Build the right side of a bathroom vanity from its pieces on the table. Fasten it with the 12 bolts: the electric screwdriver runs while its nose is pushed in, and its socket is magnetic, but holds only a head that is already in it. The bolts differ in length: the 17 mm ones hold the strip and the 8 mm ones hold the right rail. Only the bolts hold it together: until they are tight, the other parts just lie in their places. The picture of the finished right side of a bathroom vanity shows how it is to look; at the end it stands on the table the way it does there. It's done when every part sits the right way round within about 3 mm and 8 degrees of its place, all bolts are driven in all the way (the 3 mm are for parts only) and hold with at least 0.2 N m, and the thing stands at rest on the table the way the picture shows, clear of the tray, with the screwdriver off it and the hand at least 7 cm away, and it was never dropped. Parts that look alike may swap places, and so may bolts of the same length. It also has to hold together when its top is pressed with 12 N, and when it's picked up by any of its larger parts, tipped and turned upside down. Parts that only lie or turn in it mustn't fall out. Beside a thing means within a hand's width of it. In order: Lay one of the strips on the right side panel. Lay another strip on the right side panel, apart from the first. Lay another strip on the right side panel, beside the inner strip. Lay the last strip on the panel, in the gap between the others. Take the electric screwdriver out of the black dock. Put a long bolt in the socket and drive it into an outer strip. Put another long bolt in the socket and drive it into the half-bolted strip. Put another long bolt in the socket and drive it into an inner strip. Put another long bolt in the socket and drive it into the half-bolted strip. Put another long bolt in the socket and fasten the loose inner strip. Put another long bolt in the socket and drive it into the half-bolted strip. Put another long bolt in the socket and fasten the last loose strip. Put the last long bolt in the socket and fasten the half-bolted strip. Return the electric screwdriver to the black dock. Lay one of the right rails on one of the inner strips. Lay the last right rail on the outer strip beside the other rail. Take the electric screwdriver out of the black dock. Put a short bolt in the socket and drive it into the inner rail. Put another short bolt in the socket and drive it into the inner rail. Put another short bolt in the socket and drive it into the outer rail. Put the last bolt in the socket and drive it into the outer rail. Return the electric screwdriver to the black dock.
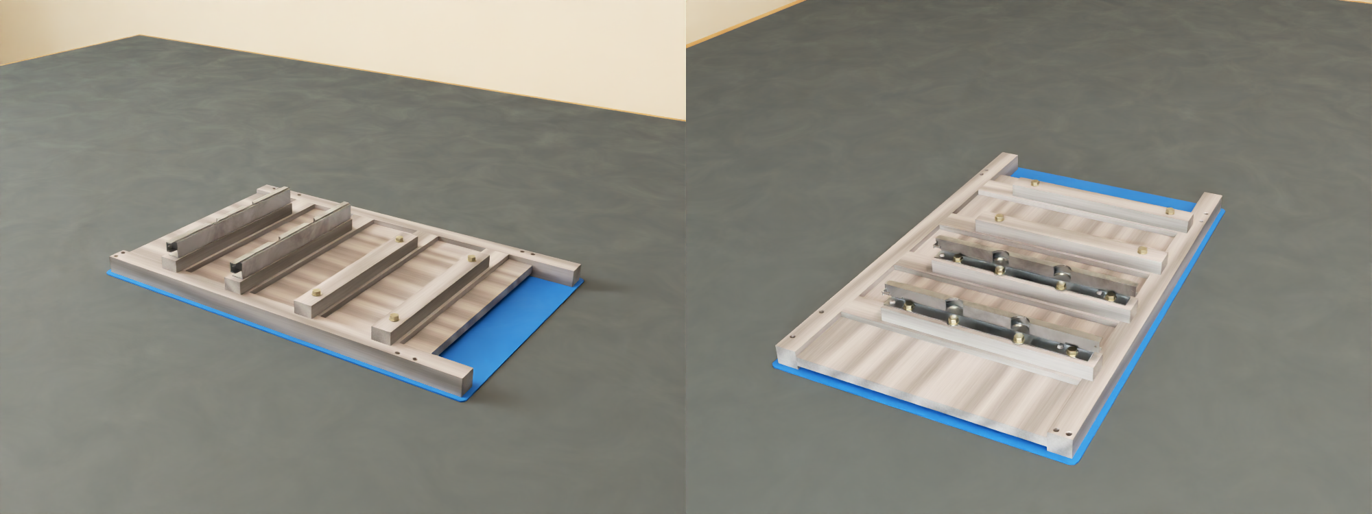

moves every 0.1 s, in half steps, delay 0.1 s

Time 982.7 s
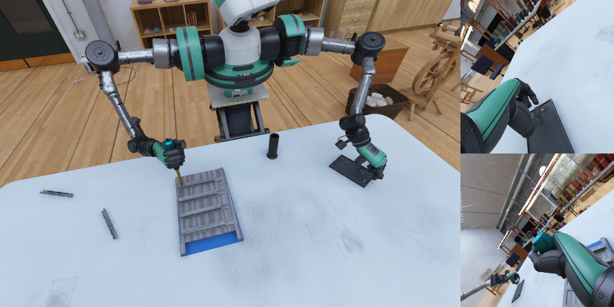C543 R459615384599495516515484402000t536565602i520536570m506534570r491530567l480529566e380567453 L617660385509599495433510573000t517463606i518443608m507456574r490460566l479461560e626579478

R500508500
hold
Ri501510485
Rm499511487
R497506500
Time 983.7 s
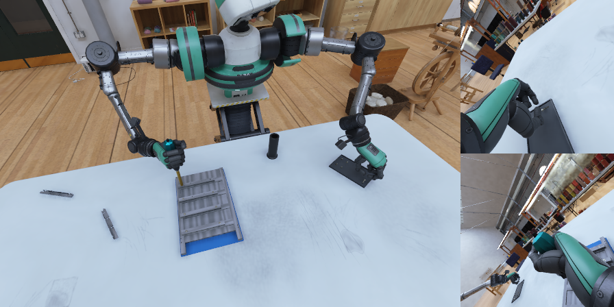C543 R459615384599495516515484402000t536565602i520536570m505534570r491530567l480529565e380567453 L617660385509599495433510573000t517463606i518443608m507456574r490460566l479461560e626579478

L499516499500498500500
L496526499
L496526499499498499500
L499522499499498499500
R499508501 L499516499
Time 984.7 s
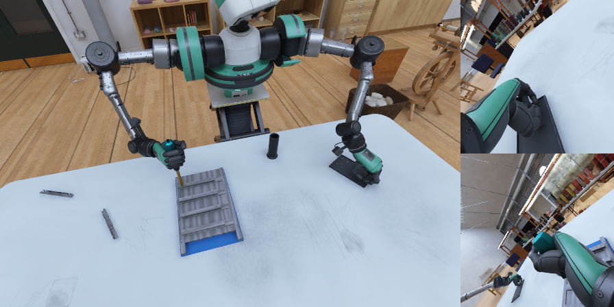C543 R459615384599495516515484402000t536565602i519536570m505534570r491530567l480529565e380567453 L616667385510599495431510572000t517463606i518443608m507456574r490460566l479461560e625582476

R499508499
hold
L501502499
L500504497
Rr499511486 L499506499
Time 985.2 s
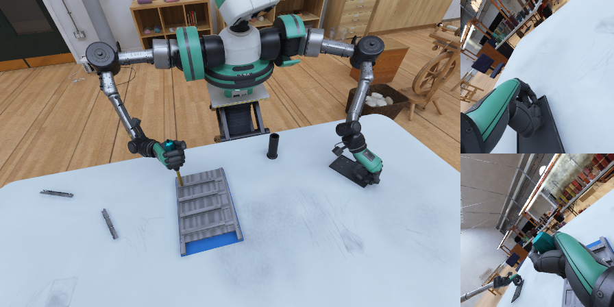C543 R459616384599495516515484402000t536565602i520536570m506534570r491530567l480529565e380568453 L617667385510599495431511572000t517463606i518443608m507456574r490460566l479461560e625582476

R499508501
L500504500
L500504500
L499506501
L496506502
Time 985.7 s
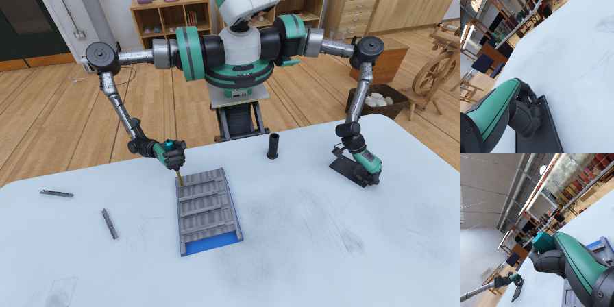C543 R459616384599496516515484403000t536565602i520536570m506534570r491530567l480528565e380568453 L616668385510599494432511572000t517463606i518443608m507456574r490460566l479461560e625582475

L494506503
Rl499511482
L497504503
L497504503t500498501i500503500
Lt500497501i500505500
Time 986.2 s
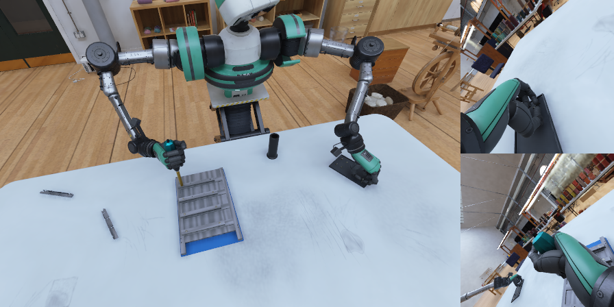C543 R459616384599496516515483403000t536565602i520536570m506534570r491530567l480529565e380568453 L616668386510599494432511572000t517463606i518443608m507456574r490460566l479461560e625582475

L499504501t500497501
Lt500497501i500504500
Lt500501500i500501500
Lt501499498i501503498m500500499r500500499l500500499
Rl498510482 Lt501498498m500500497r500500497l501500497
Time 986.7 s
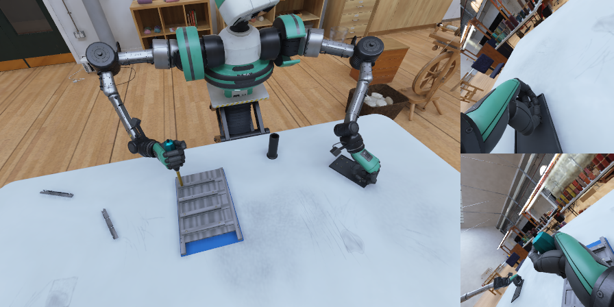C543 R459616384599496516515483403000t536565602i520536570m506534570r491530567l480529565e380568453 L615668386510599494432511572000t517460606i519447608m507456574r490460566l479461560e625582475

Li501504498
Li500503499m500500497r500500497
Lm500500497r500500497l500500497
Ri501510485 Lm500500497
Lm500500497r500500497e504556528
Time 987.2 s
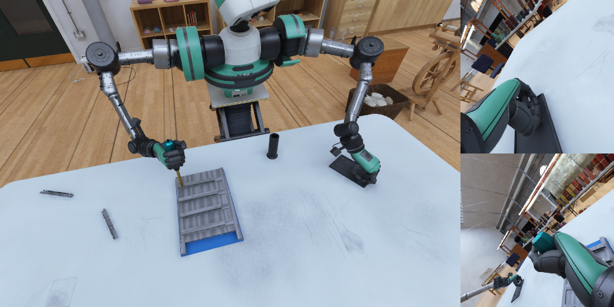C543 R459616384599496516515484403000t536565602i520536570m506534570r491530567l479529565e380568453 L615668386510599494432511572000t518460605i519447607m507456570r490460561l479461556e625582475

Lm500500497l500499498
Rl499511482 Lm500500497r500499498
Rr498511486 Lm500500497
Ll500499499
R499506499 Lr500499499
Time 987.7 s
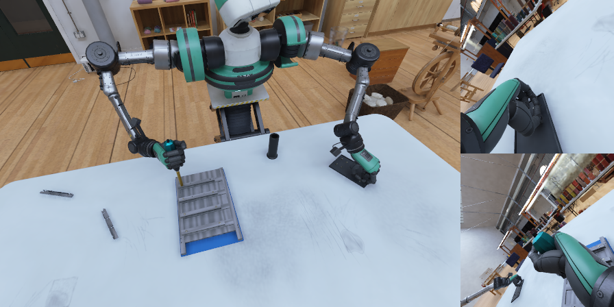C543 R459616384599496516515484402000t536565602i520536570m506534570r491530567l480529566e380567452 L615668386510599494432511572000t518460605i519448607m507456565r490459559l479460553e626589479

Ll500499499
R499508499 Lr500499499
Lr499499499
Ri502509485
hold
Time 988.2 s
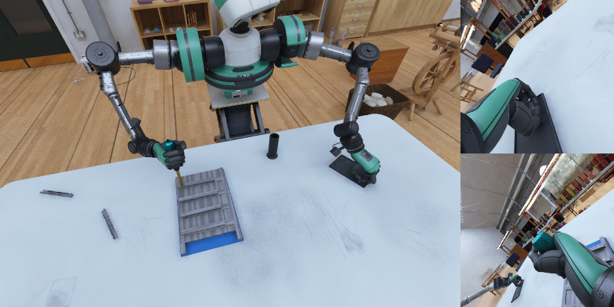C543 R459616384599496516515484402000t536565602i520536570m506534570r491530567l480529566e380567452 L615668386510599494432511572000t518460605i519448607m507456565r490458557l478459552e626589479

hold
hold
hold
hold
Rl499510481
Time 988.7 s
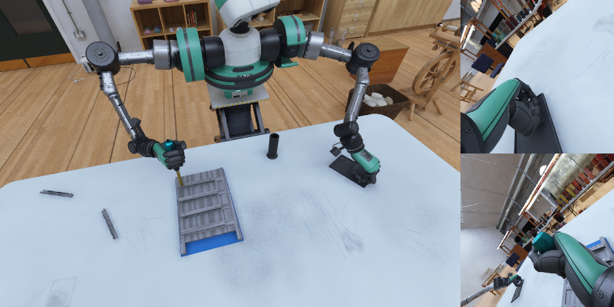C543 R459616384599496516515484402000t536565602i520536570m506534570r491530567l480529566e380567452 L615668386510599494432511572000t518460605i519448607m507456565r490458557l478459552e626589479

hold
hold
hold
hold
hold
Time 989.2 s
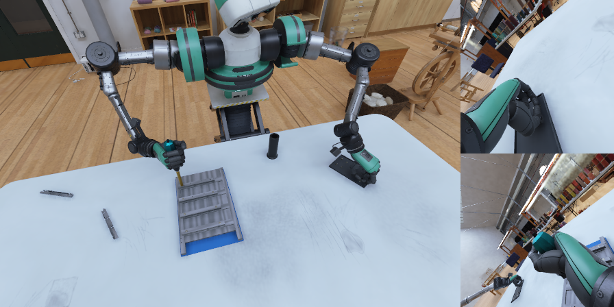C543 R459616384599496516515484402000t536565602i520536570m506534570r491530567l480529565e380567452 L615668386510599494432511572000t518460605i519448607m507456565r490458557l478459552e626589479

hold
hold
hold
Rm499511487
hold
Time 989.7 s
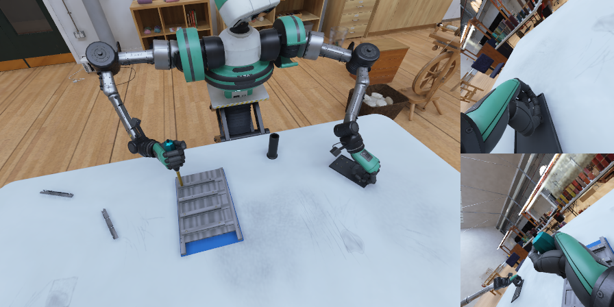C543 R459616384599496516515484402000t536565602i520536570m506534570r491530567l480529565e380567452 L615668386510599494432511572000t518460605i519448607m507456565r490458557l478459552e626589479

Rr499511486
hold
hold
hold
hold
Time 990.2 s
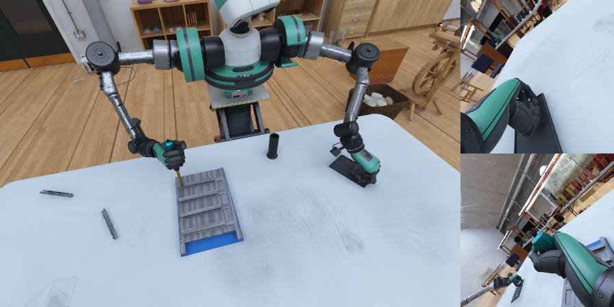C543 R459616384599496516515484402000t536565602i520536570m505534570r491530567l480529565e380567452 L615668386510599494432511572000t518460605i519448607m507456565r490458557l478459552e626589479

hold
Lt500497499
hold
hold
hold
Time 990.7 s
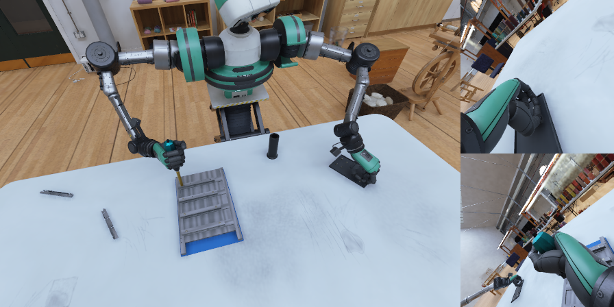C543 R459616384599496516515484402000t536565602i520536570m505534570r491530567l480529565e380567452 L615668386510599494432511572000t518460605i519448607m507456565r490458557l478459552e626589479

hold
hold
Rm500511487
hold
hold
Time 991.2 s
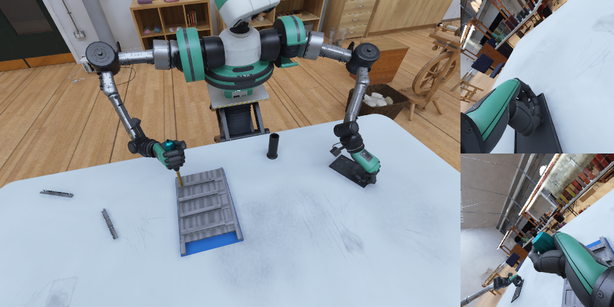C543 R459616384599496516515484402000t536565602i520536570m505534570r491530567l480529565e380567452 L615668386510599494432511572000t517460605i519448607m507456565r490458557l478459552e626589479

hold
hold
hold
hold
hold
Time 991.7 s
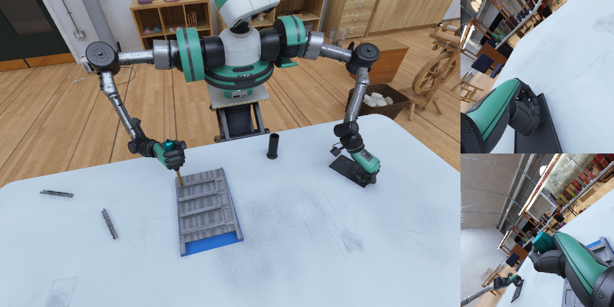C543 R459616384599496516515484402000t536565602i520536570m506534570r491530567l480529565e380567452 L615668386510599494432511572000t517460605i519448607m507456565r490458557l478459552e626589479

hold
hold
hold
R497504500 L501498499
R496500499r498511486 L501488499t500498500
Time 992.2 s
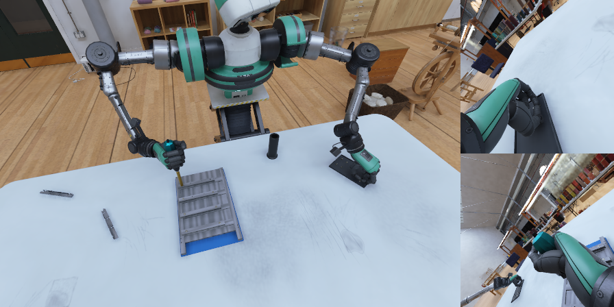C543 R459616384599496516515484402000t536565602i520536570m506534570r491530567l480529565e380567452 L615668386510599494432511572000t517460605i519448607m507456565r490458557l478459552e626589479

R496494499 L501472499m500500501r500500501l500500501
R494488500t498506497 L500458500
R494484500 L494454500502496504500m500500502r500500502
R497476500 L487454502506492511500l501501501
R499472501l498510481 L482464502508488518500
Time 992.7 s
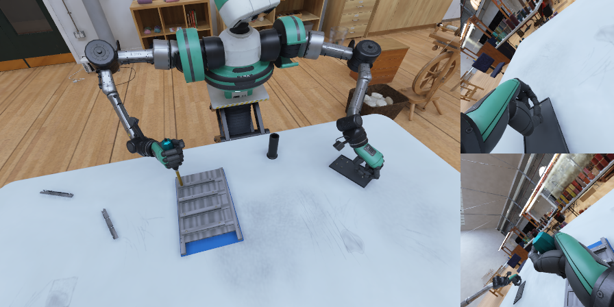C543 R458613384599493516514484402000t536565602i520536570m505534570r491530567l479529565e380566452 L615660386508600496430509571000t517460606i519447608m507456566r490458559l478459553e627587481

R501474501 L475480501509484525500
R503476503 L470492500508482529500
R506472503497498500500i501510484l499510481 L469494498510480531500
R513476512493496499500t497507496 L469496501510480531500
R526486524487494496500 L468494503510480531500
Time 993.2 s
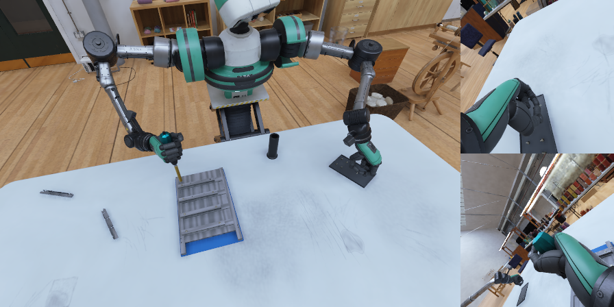C543 R459606385598493517515483403000t536565602i520536570m505534570r491530567l479529565e381559453 L607656386484599503421485559000t517460606i519447608m507456566r490458559l479460554e626585478

R537498534486492495500 L469496504510480531500
R540504537483492495500 L469496501510480531500
R541506538483492495500 L469496501510480531500
R544506538481490494500 L469494501510482531500
R545506537481490494500 L469494501511482529500
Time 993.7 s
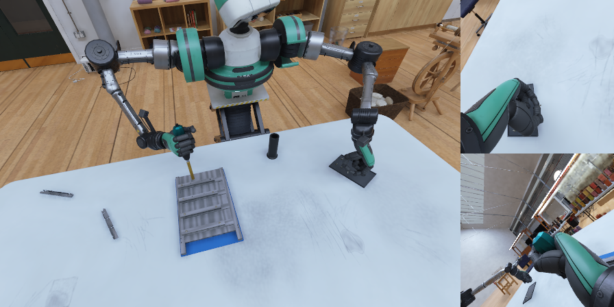C543 R468607394597490524520469407000t536565602i519536570m505534570r491530567l479529565e380566453 L597654387457590506419459542000t517460606i519447608m507456566r490458559l479460554e625586476

R542506537481490496500l500510481 L469494501510480528500
R542506537481490496500t498507495 L468494503508480529500
R542506537483492495500r499511486 L468494505510480531500t500498499
R544506538483492495500 L466496504510480531500
R544504538481490496500 L468498503510480531500
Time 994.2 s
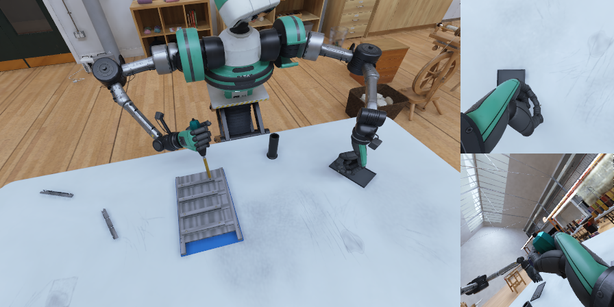C543 R480608403593489534525453415000t536566602i519536570m505534570r491530567l479529565e379581453 L588652387434575503428435523000t517460606i519447608m507456566r490458559l479460554e624587474

R542504537481490496500t498506496i502509485l499510481 L468498505510482531500
R542504537481490496500 L468498505510482531500
R542506537483492495500 L468498505510480531500
R542506537481492494500 L466498507510480531500
R540506537480490495500 L466496507508480529500
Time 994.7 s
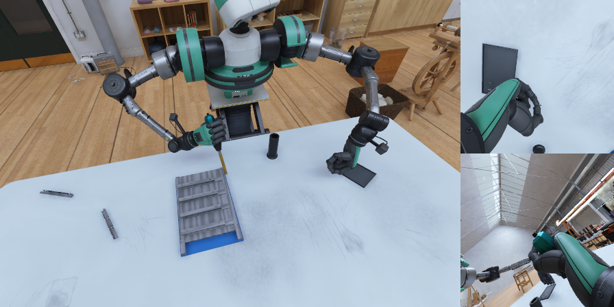C543 R491610413590490543529439426000t536566601i520536570m505534570r491530567l479529565e382597455 L578651388416554495446416505000t517460606i519448608m507456566r490458559l479460554e624590474

R540504537480490495500 L466496504508480529500
R542504537481490496500 L466498504510480531500e500504506
R544502538483490495500 L466498504510480531500
R544502538481492496500t498505497 L466496504510482531500
R541504538480492495500 L465498506510482531500
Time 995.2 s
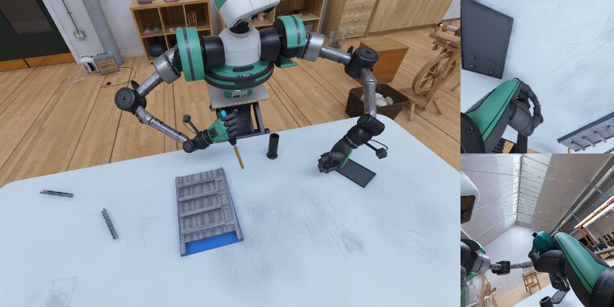C543 R502612423585492553531427439000t536566601i520536570m505534570r491530567l479529565e388611454 L569649388407531483470405490000t517460606i519448608m507456566r490458559l479460554e624592476

R541504538480492495500 L465496506508480529500
R542504537481490494500 L465498506508480529500
R544502538481490496500 L463498504510480531500
R541502538481490496500 L463498504510480531500
R541504538480492495500 L462498506510480531500
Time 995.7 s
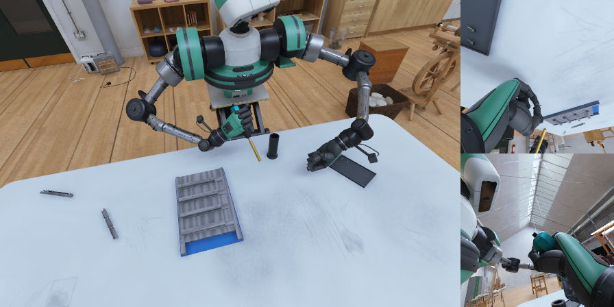C543 R512613432580496559530417453000t536566601i520536570m505534570r491530567l479529565e396621451 L560648389405510469496402480000t517460606i519448608m507456566r490458559l479460554e624596479

R542506537480492495500 L462498506508480529500
R542506537480492495500 L461496507508480529500
R541506535483492495500 L462496508510480531500
R538510524484492496500 L462498508510482531500
R534514510489494498500 L462496506508482529500
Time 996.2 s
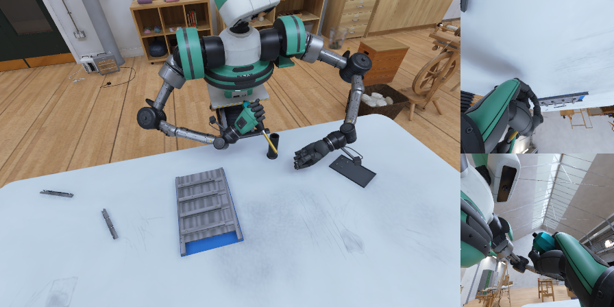C543 R524616443575501566528409470000t536566601i520536570m505534570r491530567l479529565e406629447 L550646390414486451530408473000t517460606i519448608m507456566r490458559l479460554e624600483

R528514493490496499500 L466492510505486521500
R522514482 L474488517503492511500
R516510480 L484488518
R512508484
R507506490t499505497 L499498504499500501500
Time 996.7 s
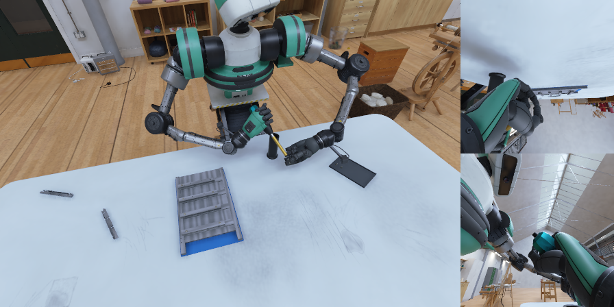C543 R530619440573504568528407475000t536566601i520536570m505534570r491530567l479529565e414633443 L543644393421478443544414473000t517460606i519448608m507456566r490458559l479460554e624602486

Ri502509485 L500498500i501502499
hold
L500498500
hold
hold
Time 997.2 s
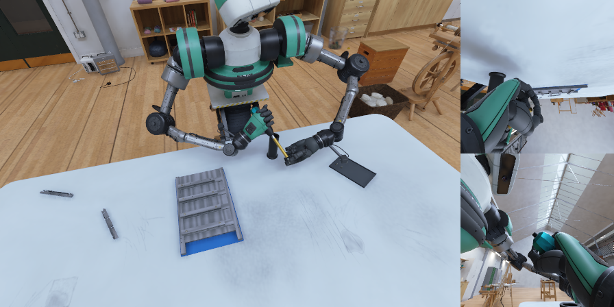C543 R531620439573504568528407475000t537565601i520536570m505534570r491530567l479529565e416633443 L543644393421477443544414473000t517460606i520448608m507456567r490458559l479460554e624602487

hold
R499498501497500500500
hold
hold
hold
hold
hold
Rt498506497
hold
hold
Rt497506497
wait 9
Rt498506496
hold
Li500502499
Lt501498499
hold
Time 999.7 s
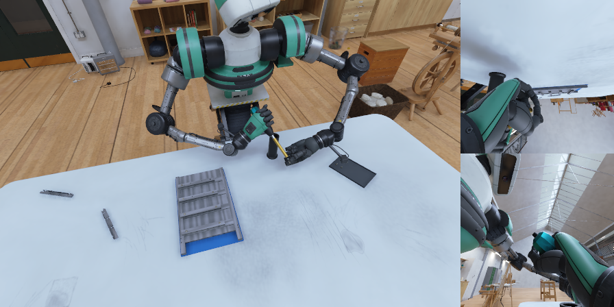C543 R531620439573504568528407476000t536565602i520536570m505534570r491530567l479529565e416633443 L543644393421477443544414473000t517460606i520448608m507456567r490458559l479460554e624602487

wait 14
Rt497506496
hold
Ri501509484
hold
hold
hold
hold
hold
hold
hold
hold
Rt498505497
hold
hold
hold
hold
hold
Lt500497498i500503498
Lt501495497i501504497m500500499r500500499l500499499
